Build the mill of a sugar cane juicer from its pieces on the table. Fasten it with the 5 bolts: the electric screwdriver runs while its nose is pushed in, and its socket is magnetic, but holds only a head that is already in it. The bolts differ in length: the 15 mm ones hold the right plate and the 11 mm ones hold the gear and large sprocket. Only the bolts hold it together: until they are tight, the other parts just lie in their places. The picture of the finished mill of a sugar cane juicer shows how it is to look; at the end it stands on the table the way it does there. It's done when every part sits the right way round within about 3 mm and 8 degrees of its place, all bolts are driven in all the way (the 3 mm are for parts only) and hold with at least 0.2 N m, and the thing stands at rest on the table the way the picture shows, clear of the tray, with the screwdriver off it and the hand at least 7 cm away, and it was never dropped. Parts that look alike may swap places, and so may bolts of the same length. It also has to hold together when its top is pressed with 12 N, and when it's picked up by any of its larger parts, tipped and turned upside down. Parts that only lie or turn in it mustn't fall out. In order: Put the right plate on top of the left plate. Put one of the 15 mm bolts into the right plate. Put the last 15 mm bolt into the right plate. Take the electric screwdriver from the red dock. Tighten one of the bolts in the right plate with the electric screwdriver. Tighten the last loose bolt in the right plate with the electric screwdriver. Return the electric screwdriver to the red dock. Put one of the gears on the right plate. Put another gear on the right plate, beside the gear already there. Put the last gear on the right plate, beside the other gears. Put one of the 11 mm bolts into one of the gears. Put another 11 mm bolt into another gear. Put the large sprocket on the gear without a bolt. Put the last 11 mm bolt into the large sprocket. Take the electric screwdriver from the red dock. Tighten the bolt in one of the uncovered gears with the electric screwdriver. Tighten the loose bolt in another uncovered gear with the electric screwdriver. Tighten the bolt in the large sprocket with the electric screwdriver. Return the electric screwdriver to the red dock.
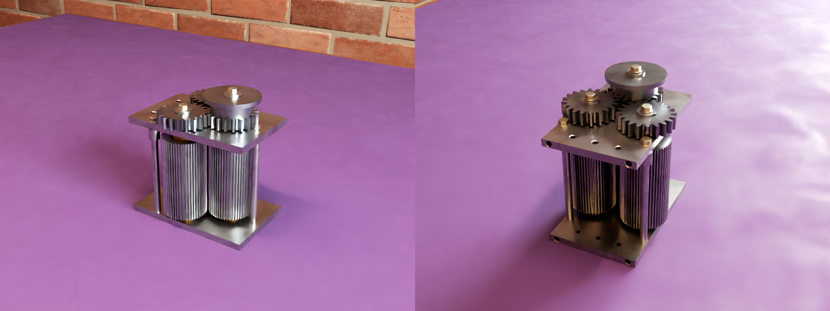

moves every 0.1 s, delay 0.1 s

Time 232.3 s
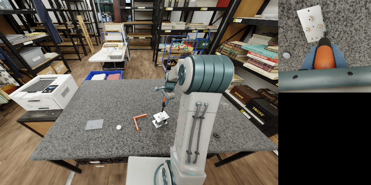C541 R550638379500600500471500596031e539533306

hold
hold
hold
R500506500
hold
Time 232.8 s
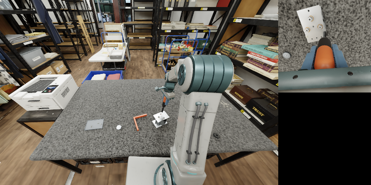C541 R550639379500600500471500596031e539533306

hold
hold
hold
R500506500
hold
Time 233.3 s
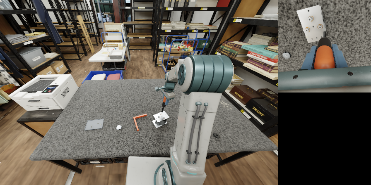C541 R550639379500600500471500596031e539533306

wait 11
Re490502504
hold
hold
hold
hold
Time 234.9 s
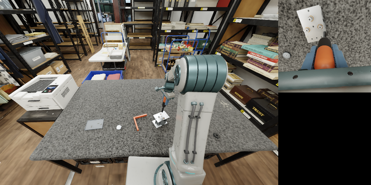C541 R550639379500600500471500596031e536533306

hold
hold
hold
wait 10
R500505500
R500498500
